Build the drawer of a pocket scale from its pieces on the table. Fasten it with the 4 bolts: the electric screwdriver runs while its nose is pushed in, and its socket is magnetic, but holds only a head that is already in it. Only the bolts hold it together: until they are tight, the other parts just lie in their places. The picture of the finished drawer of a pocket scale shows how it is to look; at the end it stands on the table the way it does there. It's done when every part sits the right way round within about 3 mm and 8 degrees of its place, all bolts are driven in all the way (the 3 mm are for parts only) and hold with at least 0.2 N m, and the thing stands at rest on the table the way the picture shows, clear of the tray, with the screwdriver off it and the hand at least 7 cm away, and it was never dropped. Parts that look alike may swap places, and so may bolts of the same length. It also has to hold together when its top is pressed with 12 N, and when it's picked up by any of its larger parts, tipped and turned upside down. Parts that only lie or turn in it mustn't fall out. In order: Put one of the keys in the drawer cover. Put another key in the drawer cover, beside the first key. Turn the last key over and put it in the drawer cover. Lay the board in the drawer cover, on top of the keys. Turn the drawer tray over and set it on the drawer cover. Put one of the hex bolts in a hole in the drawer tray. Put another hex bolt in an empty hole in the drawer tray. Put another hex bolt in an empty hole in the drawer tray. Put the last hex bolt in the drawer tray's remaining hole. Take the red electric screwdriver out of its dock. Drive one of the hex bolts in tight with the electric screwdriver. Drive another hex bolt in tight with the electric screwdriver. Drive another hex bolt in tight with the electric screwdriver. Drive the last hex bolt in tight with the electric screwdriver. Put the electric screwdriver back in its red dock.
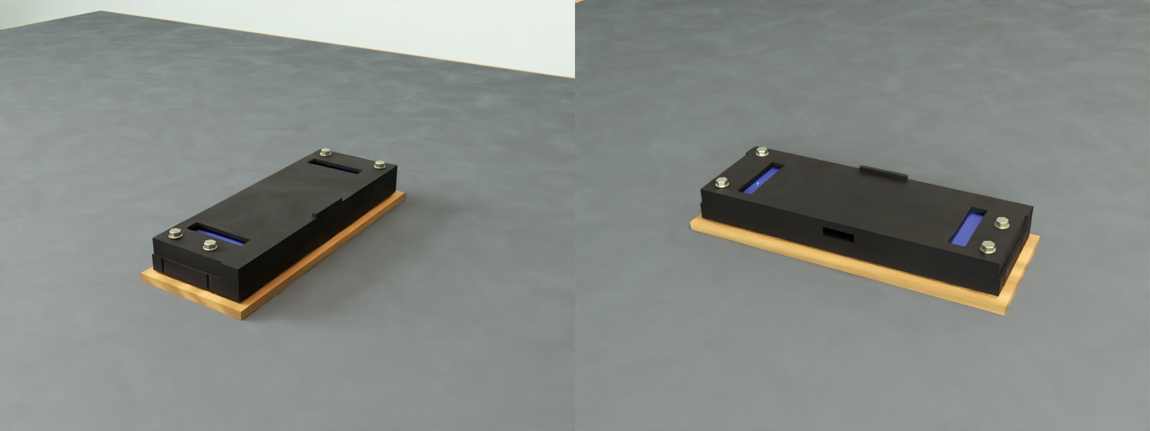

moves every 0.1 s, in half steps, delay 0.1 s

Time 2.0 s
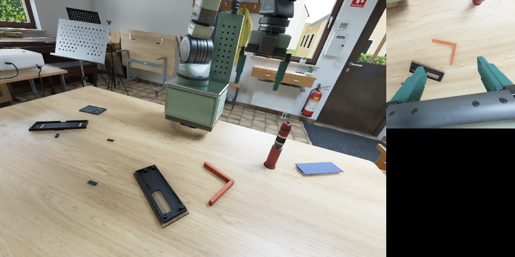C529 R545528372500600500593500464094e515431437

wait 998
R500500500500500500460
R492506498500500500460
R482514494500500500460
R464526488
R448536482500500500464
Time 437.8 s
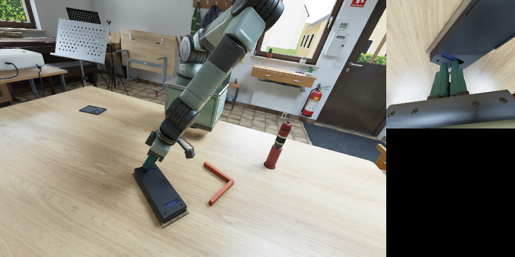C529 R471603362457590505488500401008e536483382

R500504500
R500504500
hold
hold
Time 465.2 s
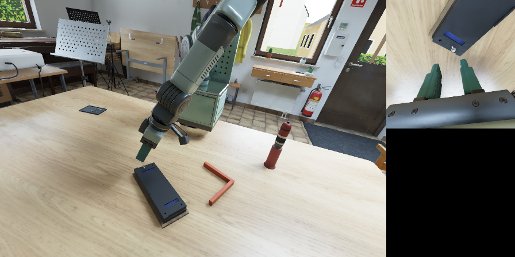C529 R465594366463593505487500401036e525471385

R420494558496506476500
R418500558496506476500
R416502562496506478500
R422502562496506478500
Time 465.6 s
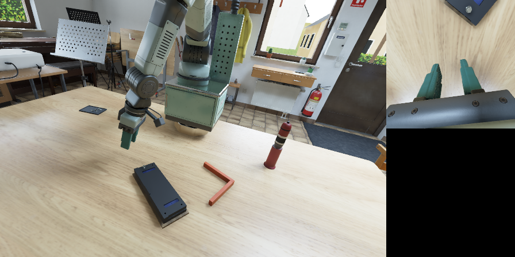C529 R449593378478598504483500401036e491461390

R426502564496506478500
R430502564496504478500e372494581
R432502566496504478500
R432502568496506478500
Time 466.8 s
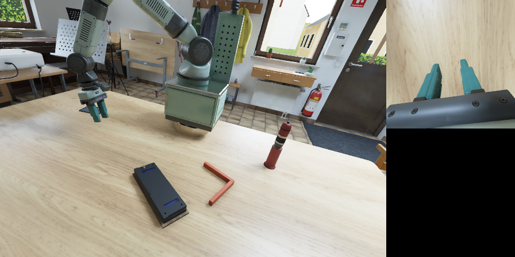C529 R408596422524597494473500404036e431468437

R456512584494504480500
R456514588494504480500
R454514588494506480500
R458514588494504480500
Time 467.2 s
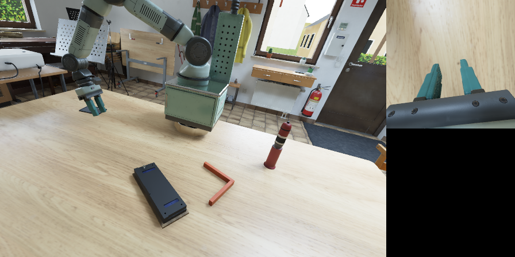C529 R398599440538592488470500405036e422478450

R461516592494504480500
R463516594494504480500
R463516592494506480500
R468518586494506482500
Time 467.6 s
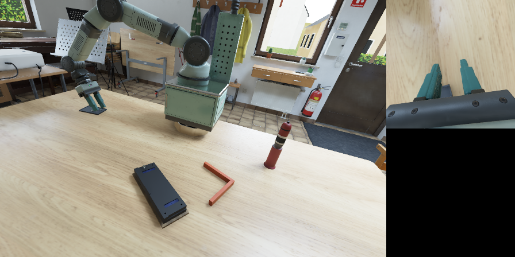C529 R390601459550585483467500406036e416492463

R474516572494504484500
R482514554496502488500
R488508530498502494500
R494504514
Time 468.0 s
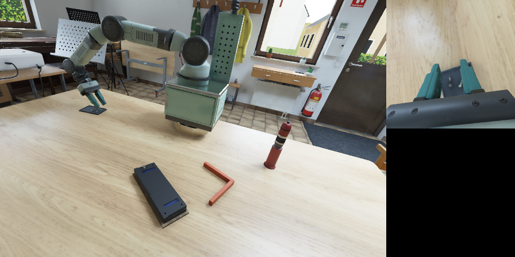C529 R384604474559578477464500407036e413510474

R496502506500500498500
hold
hold
R500498498
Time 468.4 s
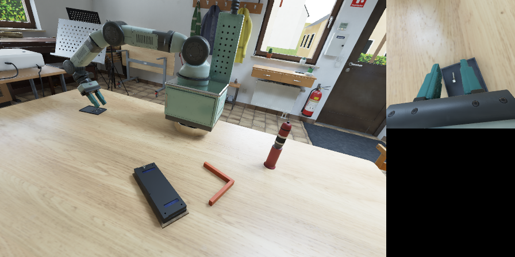C529 R383605476560576477464500407036e413513475

hold
hold
hold
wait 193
R500502500500500500473
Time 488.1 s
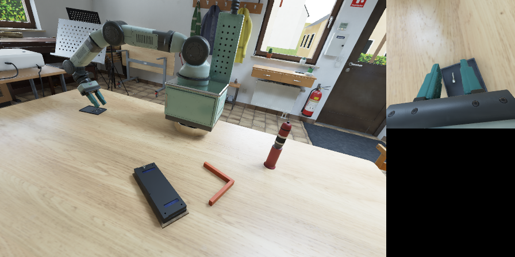C529 R383605476560577477464500407036e413513475

R502504500
R502508500500498500500
R502512500500496500500
R500518500
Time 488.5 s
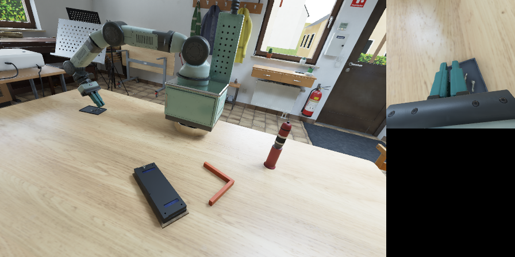C529 R384606476560577478465500406009e413514475

R500520500
R502518500
R500514500
R500510500
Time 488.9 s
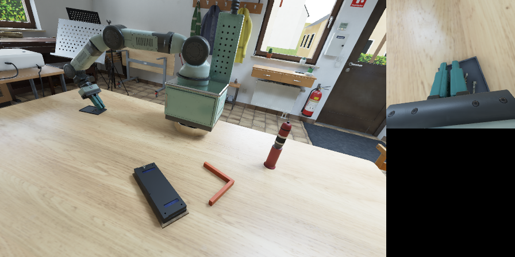C529 R384610476561576478465500406009e413517475

hold
hold
R500502500500500500492
hold
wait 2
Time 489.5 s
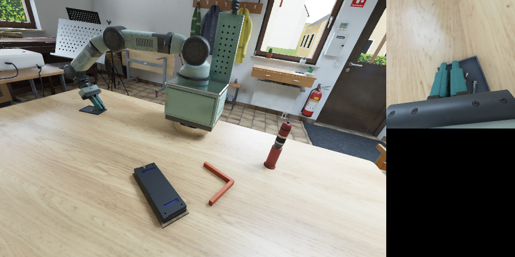C529 R384611476561576478465500406004e413518475

hold
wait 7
R502500502
R500496502
R500486500500502500500
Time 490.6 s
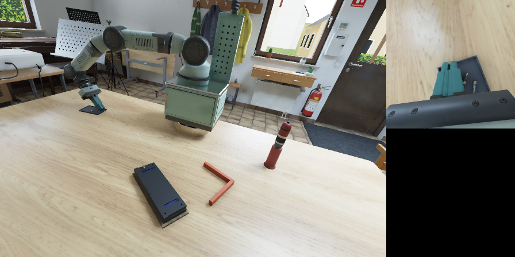C529 R384611476561577478465500406003e413518475

R498478498500504500500
R496476496500514500500
R494478496500526500500
R490484496500540500500
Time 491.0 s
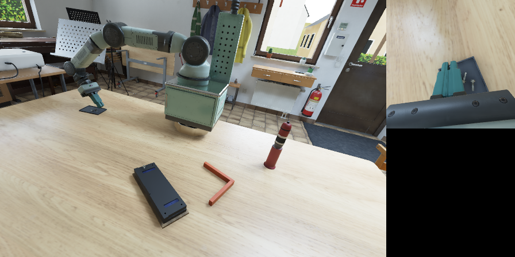C529 R383606476559577474459501409003e413515475

R484490494500550502500
R482496494498558500500
R480498494498558500500
R478500496500560500500
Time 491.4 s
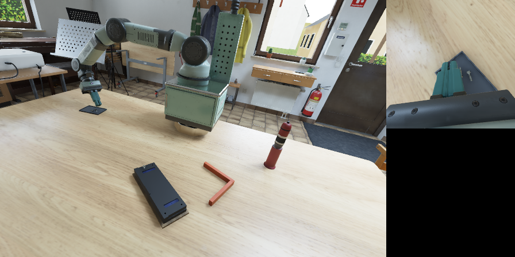C529 R380605474546576454429500430003e415510481

R480500494500558500500
R480500496500558502500
R478500498500560502500
R478500500500560500500
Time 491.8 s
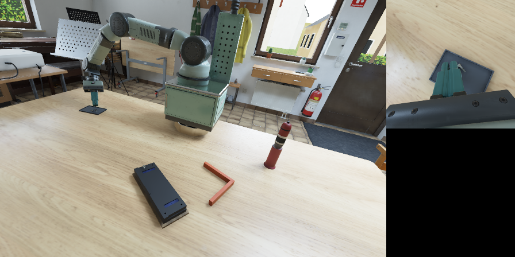C529 R376605473523577440406500465003e417504488

R478502500500560500500
R480504500500554500500
R482506500500546500500
R488512502500534500500
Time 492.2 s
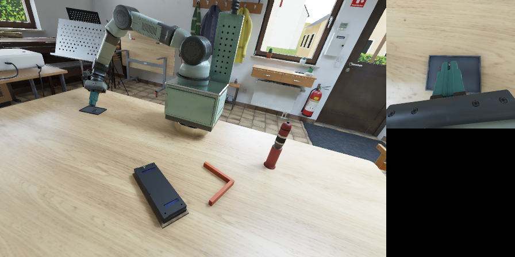C529 R372605473497576436400500505003e420497492

R492516502500522500500
R496518500500512500500
R498520500
R500516500
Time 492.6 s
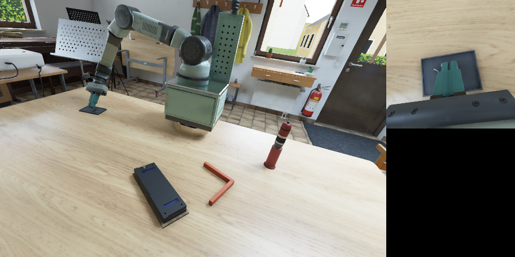C529 R370609473488576437402500520003e421497494

R500512500
hold
hold
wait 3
R500500502500500500515
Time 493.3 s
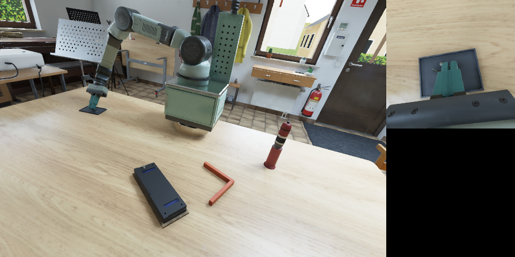C529 R370611473488576437402500519003e421499494

R500500502500500500507
hold
hold
hold
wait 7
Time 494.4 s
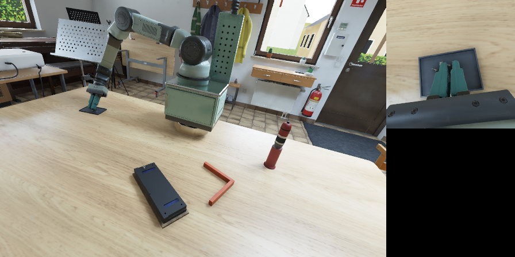C529 R370611473488576437402500519010e421499494

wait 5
R500496500
R500492500
R500482500
R502472500
R502466500498500502500
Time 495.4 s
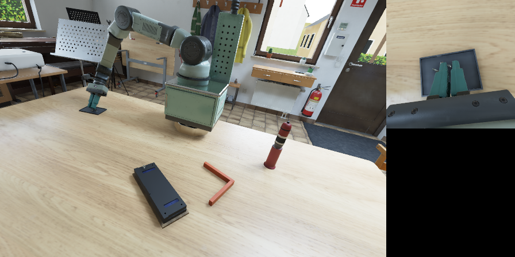C529 R370609473488576437402500519010e421497494

R502464504492500502525
R502474508484500502500
R502488514478500504500e514526548
R504504514472500506500
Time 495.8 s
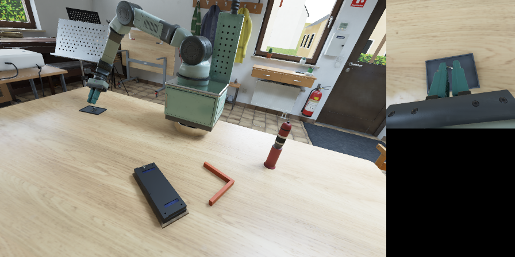C529 R370602474487573433402500520019e423493497

R502512516472500506500
R502516512478500504500
R502514508484500502500
hold
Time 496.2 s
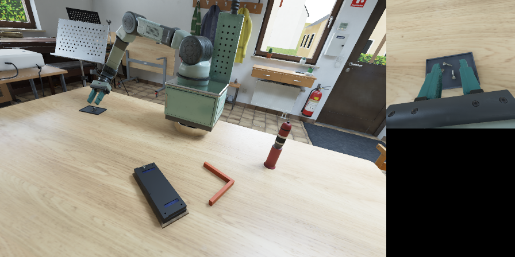C529 R371604477484559421402500519035e425504506

R500502502
hold
hold
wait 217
R500502500500500502480
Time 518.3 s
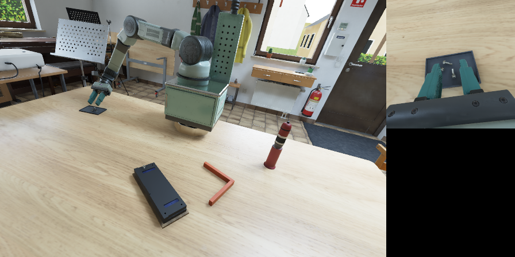C529 R371605478484556419402500519035e426506508

R498504500
R498508500
R498512500
R500516500
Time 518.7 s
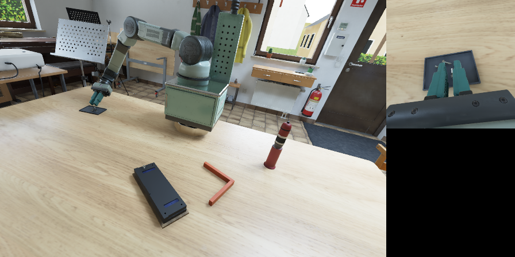C529 R371606478484556419402500519015e426507508

R500518500
R502518498
R502512500
R500506500
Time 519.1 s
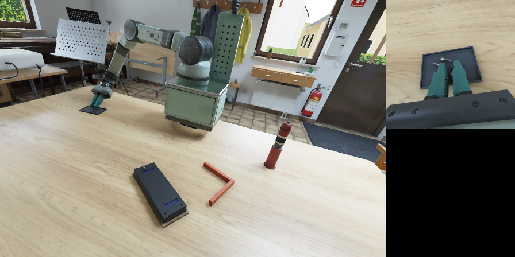C529 R371610478484556419402500519015e425510508

hold
hold
R500500500500500500486
hold
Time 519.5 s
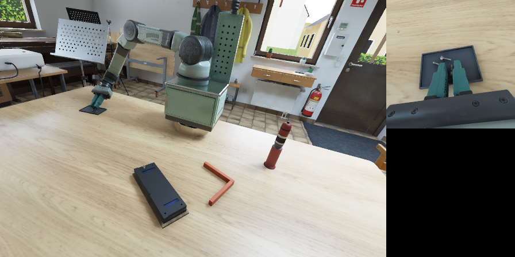C529 R371610478484556419402499519015e425511508

hold
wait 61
R500494500
R500484500
R498472498
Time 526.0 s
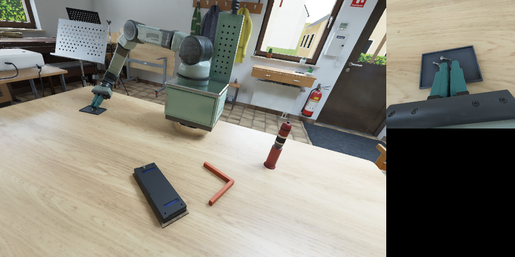C529 R371610478484556419402499519008e425511508

R500464494500498498500
R504460482504494498500
R512460466508490498500
R522468444514484498500
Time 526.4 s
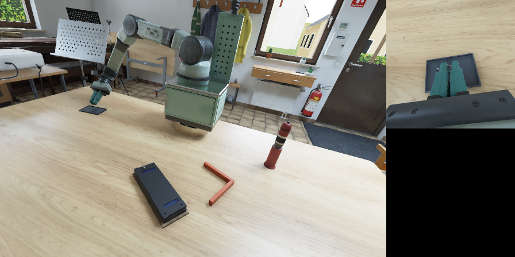C529 R371603476485557419402500518008e425504506

R530480428518478498500
R538488416522474500500
R544492412524472500500
R548490410524472500500
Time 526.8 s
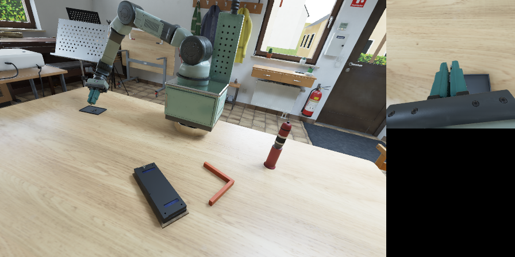C529 R377598462497566425400499504008e423491495

R546490412524472500500
R548492416522474502500
R550492416522472504500
R552494420522472506500
